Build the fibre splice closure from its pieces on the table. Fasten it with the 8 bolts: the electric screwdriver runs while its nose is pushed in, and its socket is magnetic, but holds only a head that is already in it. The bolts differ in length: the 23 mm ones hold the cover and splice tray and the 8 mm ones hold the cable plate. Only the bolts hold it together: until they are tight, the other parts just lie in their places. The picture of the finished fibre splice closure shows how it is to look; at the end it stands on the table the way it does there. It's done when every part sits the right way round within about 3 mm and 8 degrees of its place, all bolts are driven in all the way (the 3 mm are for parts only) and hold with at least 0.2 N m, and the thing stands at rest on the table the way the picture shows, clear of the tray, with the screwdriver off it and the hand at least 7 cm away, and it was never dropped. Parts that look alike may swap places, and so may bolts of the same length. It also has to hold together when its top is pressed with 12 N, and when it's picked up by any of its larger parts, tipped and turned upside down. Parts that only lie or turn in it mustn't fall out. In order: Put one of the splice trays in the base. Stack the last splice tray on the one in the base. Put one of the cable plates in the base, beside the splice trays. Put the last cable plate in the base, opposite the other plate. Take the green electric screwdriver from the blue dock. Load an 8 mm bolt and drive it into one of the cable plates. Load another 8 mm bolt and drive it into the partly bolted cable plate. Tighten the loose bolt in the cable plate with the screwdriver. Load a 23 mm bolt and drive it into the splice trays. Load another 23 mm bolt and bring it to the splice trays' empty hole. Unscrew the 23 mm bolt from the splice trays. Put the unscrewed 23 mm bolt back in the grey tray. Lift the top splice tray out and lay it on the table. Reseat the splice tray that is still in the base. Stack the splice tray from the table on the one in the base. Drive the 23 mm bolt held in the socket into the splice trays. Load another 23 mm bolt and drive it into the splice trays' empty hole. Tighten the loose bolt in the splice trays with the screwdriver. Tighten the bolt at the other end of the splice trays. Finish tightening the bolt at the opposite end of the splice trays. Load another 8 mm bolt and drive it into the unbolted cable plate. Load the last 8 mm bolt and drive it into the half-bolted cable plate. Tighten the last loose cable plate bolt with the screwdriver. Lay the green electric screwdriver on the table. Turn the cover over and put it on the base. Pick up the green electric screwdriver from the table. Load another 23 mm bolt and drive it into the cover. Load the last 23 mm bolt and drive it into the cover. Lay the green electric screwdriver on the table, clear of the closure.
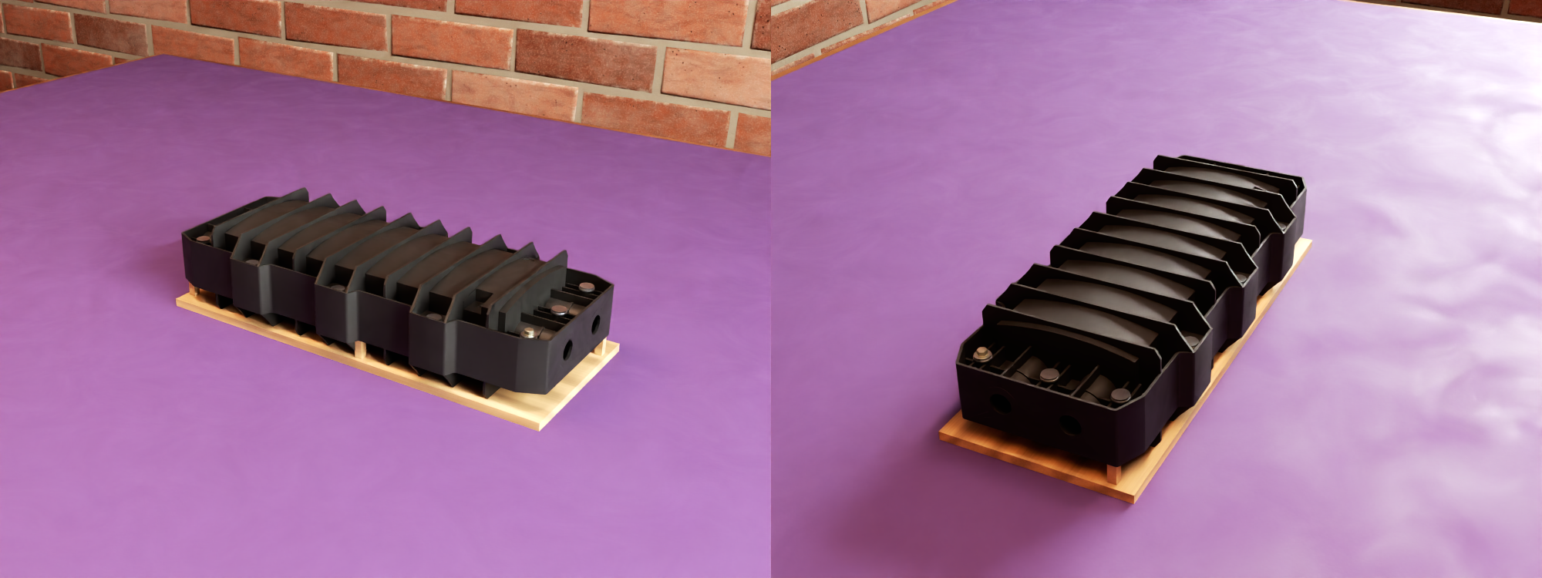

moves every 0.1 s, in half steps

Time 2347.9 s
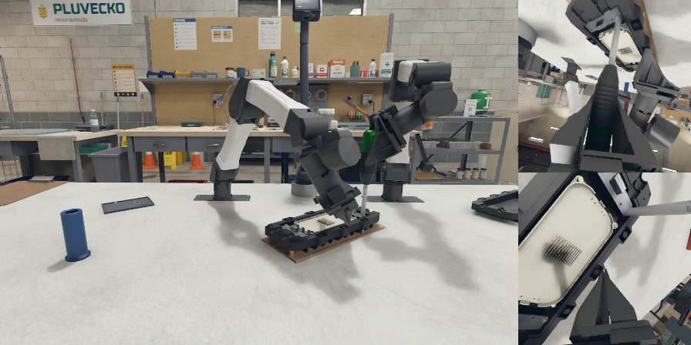C513 R556561404555583493583446514002 L567530422419556518484508402035

hold
hold
hold
hold
hold
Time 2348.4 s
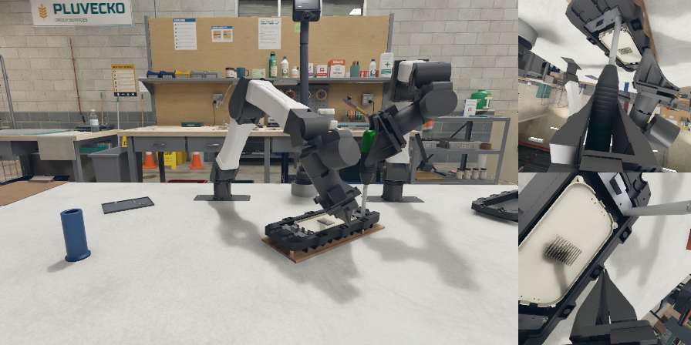C513 R556561404555583493583446514002 L567530422419556518484508402035

hold
hold
hold
hold
hold
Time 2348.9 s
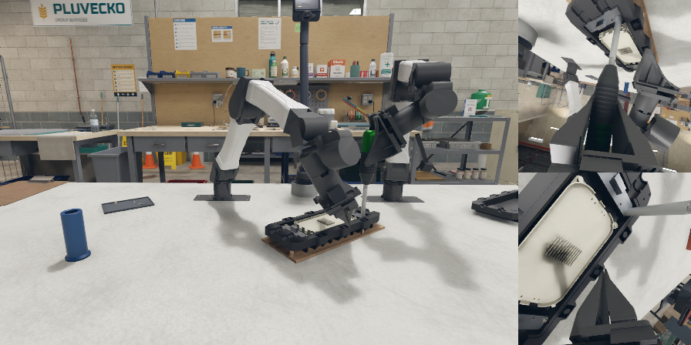C513 R556561404555583493583446514002 L567530422419556518484508402035

hold
hold
hold
hold
hold
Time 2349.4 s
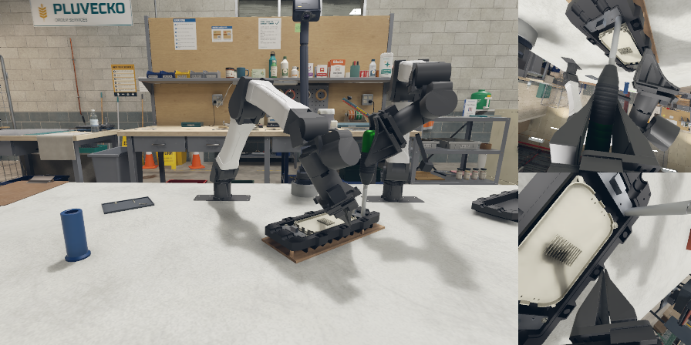C513 R556561404555583493583446514002 L567529422419556518484508402035

hold
hold
hold
hold
hold
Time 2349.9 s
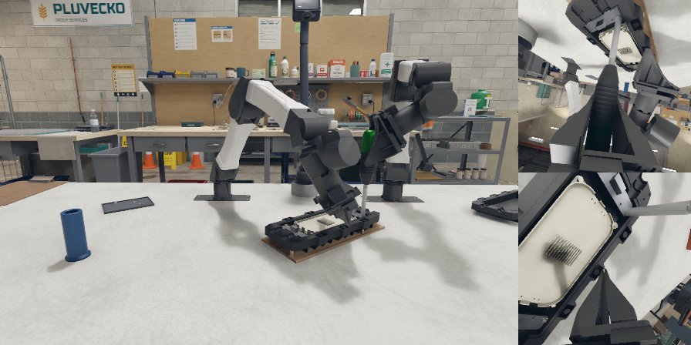C513 R556561404555583493583446514002 L567529422419555518484508402035

hold
hold
hold
hold
hold
